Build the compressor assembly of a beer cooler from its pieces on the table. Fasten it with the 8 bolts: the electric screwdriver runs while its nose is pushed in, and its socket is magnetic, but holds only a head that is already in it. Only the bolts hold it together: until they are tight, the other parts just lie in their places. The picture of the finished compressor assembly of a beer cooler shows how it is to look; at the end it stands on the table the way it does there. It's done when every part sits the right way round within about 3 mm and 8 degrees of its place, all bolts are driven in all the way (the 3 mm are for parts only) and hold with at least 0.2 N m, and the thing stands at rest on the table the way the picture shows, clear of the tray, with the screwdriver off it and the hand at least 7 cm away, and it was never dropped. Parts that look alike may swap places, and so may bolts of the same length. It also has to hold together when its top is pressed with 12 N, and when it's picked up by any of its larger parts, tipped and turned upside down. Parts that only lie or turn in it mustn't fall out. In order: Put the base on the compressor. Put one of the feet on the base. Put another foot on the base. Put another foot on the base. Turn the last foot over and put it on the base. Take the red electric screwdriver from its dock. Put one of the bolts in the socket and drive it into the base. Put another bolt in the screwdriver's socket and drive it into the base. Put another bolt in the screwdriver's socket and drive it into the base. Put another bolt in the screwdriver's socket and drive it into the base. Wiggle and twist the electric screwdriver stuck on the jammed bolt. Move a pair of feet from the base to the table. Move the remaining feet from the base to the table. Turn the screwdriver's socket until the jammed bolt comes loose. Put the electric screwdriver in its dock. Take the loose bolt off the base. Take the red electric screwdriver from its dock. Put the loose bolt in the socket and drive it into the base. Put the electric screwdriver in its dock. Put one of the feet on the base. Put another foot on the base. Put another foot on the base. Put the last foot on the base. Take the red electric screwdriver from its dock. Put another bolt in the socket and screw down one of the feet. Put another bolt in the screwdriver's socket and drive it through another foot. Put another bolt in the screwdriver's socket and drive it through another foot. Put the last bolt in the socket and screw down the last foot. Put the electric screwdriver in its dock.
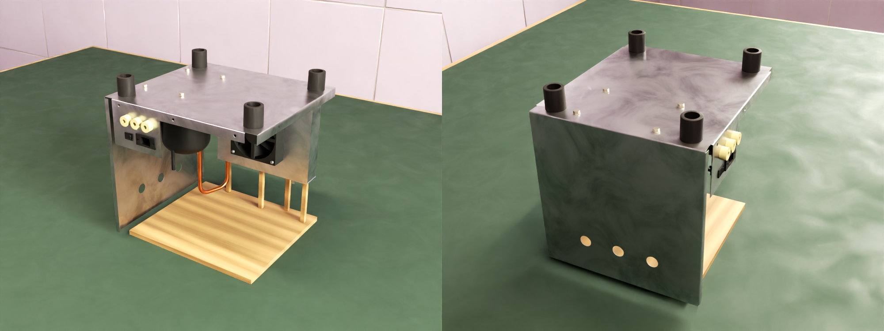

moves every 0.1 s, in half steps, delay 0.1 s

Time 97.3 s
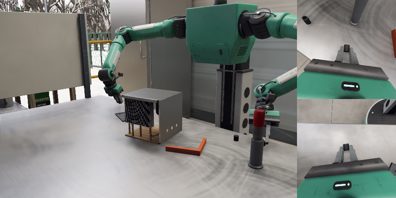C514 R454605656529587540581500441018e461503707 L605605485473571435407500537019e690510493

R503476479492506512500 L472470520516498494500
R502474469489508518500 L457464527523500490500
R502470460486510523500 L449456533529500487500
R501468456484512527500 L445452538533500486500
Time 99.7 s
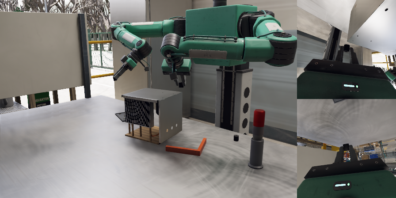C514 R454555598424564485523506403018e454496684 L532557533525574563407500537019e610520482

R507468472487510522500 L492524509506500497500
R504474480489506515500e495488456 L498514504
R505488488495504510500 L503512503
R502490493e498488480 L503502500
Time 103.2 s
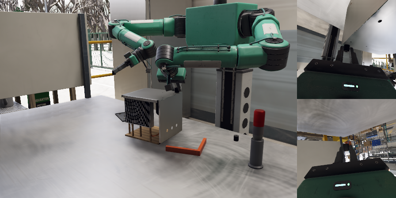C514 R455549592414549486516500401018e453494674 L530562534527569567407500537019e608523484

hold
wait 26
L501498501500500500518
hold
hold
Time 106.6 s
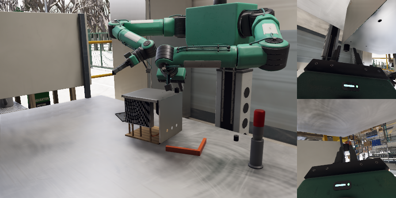C514 R455549591414549486516500401018e453493672 L530561534527569567407500537037e608522484

R535504474501500499500e501480438 L503470500
R549508462e505476412 L504466499
R562504450e515458385 L510460493
R574508445e527450368 L521470487499502501500
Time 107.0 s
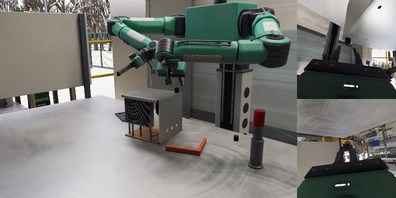C514 R465551583415550486517500401018e455487654 L531555534527569567407500537037e609520482

R577504442501500499500e540446365 L534480475496504504500
R578504441e551444365 L549488464493506507500
R580508439e564446368 L565498453488506508500
R575510443501500499500e564464386 L574502445488508508500
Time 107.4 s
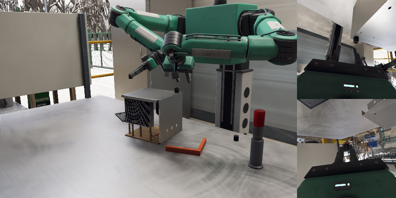C514 R482553570415550486517501401018e466475624 L541552526526574562408498540037e619516479

R568512447e562478404 L579500438487510509500
R556518455500500497500 L579502438487510509500
R542524465 L577508442485508508500
R527524479 L572514446485508508504
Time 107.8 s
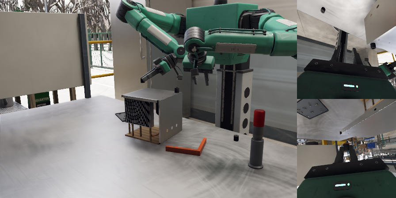C514 R494556560415551487516502401018e476475608 L558554512524581553411496546037e637513477

R515524492 L572520446485510508500
R506518500500500500500 L574528445487510509500
R501510504 L571534444487508509500
R500504503 L571536442485508508500
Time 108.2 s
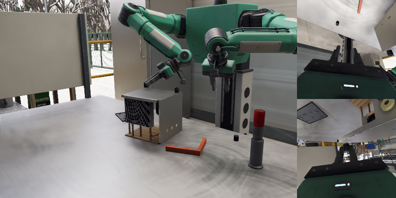C514 R496561558415551487516502401018e478479605 L575561498521588542415495553041e655511478

L571540442485510508500
R500500503 L571542439485510511503e571484517
Re503496497 L573544440485510511500
L571542442484510509496
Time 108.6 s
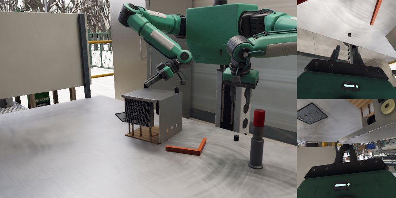C514 R496561558415552487516502401018e478479605 L589569486517593532419494559044e671508482

L573542443484508509500
L573540443485508511500
L574538445487510509500
L575540443485510508500
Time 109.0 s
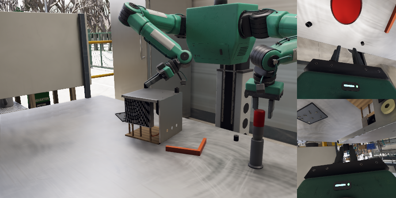C514 R496561558415551487516502401018e478478605 L605579473512597522424495565038e685504488

L574540442484508509500
L574540442485508511500
L575538443485510511500
L572538446485510511500
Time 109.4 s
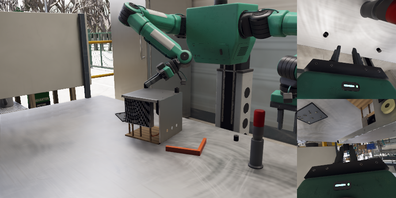C514 R496561558415551487516502401018e478478605 L623589459505599509430497571038e695500494

L568542447487508509500
L558546454487506506500
L545550463491504505500
L530550473493504504500
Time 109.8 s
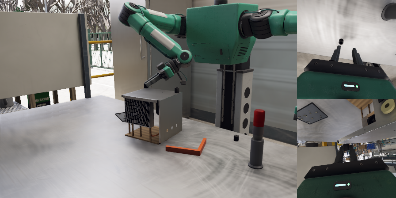C514 R496561558415551487516502401018e478478605 L634599450501600502433499574038e698498497

L516548485
L507542496
L503532500499500501500
L500522503
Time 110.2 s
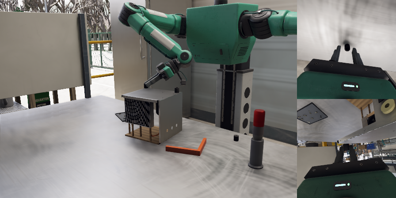C514 R496561558415552487516502401018e478478605 L636608447500600501434499575038e696501496

L500510503
L499502501
hold
L500498503
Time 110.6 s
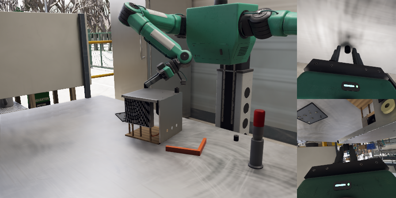C514 R496561558415551487516502401018e478478605 L636610447500600500434500575038e696501495

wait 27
R500502506
R498504507
R497504505
hold
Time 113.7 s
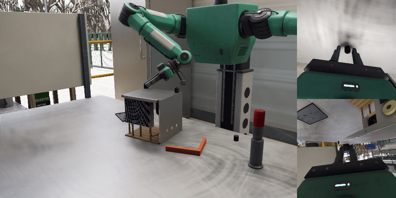C514 R496562559415551487516502401018e478479605 L636610447500600500434500575038e696501495

hold
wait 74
L498496504
L497496505499500499500
L497496505
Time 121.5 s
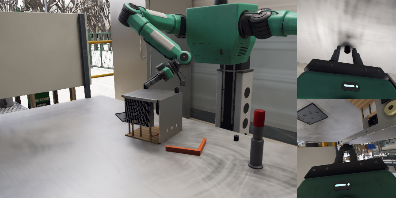C514 R495562559415551487516502401018e478479605 L636610447500600500434500575038e696501495

hold
hold
R500498503500500500517 L500498503500500500462
hold
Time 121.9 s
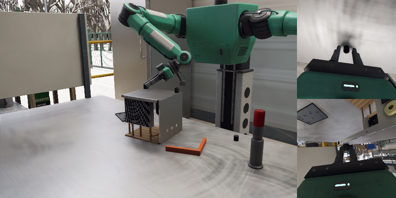C514 R495562559415551487516502401018e478479605 L635610448500600500434500575034e696501495

hold
hold
L501496501
R501492501 L500492503
R501482501 L500484503
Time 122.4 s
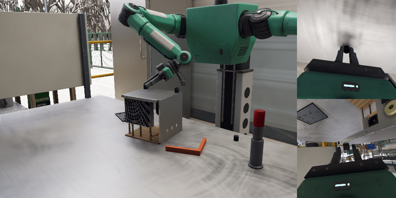C514 R495562559415552487516502401035e478478605 L635610448500600500434500575019e696501495

R503470503 L500478503
R501464504 L499472501
R498462507500500497500 L494468505500498500500
R494466511500500494500 L487466509500496500500
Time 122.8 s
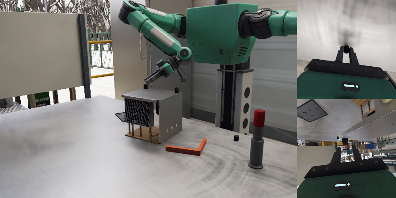C514 R496556559415552487516502401035e477473607 L635605448500600500434500575019e697499496

R486478520502500487500 L474462516500492500500
R480492529504500480500 L462456521500490500500
R472498538503500473500 L449444527500486500500
R468502548503500468500 L439436531500482500500
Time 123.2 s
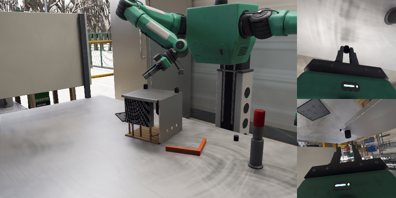C514 R493552563422561488517502401035e470470619 L629597451500600500429500570019e698498496

R463506552505500466500 L430430533500480500500
R460506552506500465500 L427428536500480500500
R463506552505500463500 L429430534500480500500
R466506552505502463500 L429430534500480500500
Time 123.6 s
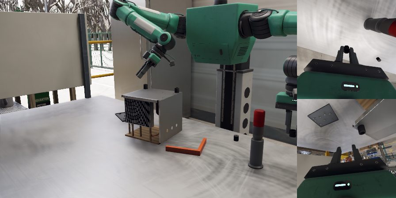C514 R484553573440580491517501402035e460470644 L614582458500600500419501559019e694500494

R469504552505500463500 L430430536500480500500
R470502554505500463500 L431432537500480500500e460506474
R469502555505500463500 L433432536500482500500
R467502553506500465500 L432432534500482500500
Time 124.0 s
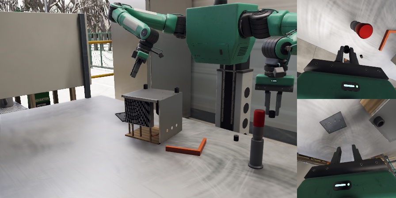C514 R478554584464593494517500402035e456473668 L599568465500600499411501546019e687501489

R467502551506500465500 L427442536501480501500
R472502547506500465500 L420454537501480501500
R475502541505500469500 L416468541500480500500
R478500533504500478500 L414482542500482500500
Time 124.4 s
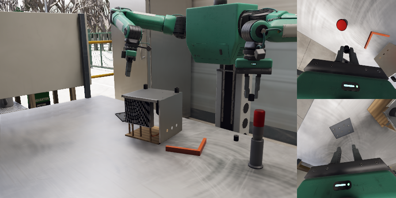C514 R471555595489599498518500402035e456477685 L582556472500600500405500533019e672505483

R485498522502500485500 L410492543500482500500
R492498512502500490500 L408496544500480500500e402514475
R498498507e500496500 L407498546499480501500
L405496544500480503500
